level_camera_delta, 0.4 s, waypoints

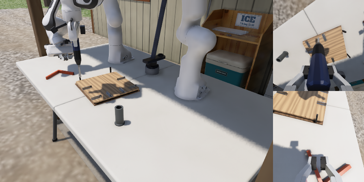R -481 470 1306, 46 64 -61, -71 -15 -69, 8. L -305 279 1012, -1 100 1, -19 -1 98, 33. Camera 587, 0 48 88, 100 0 0

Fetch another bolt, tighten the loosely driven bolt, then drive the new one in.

R480520570513474522510 L555540445499489499467
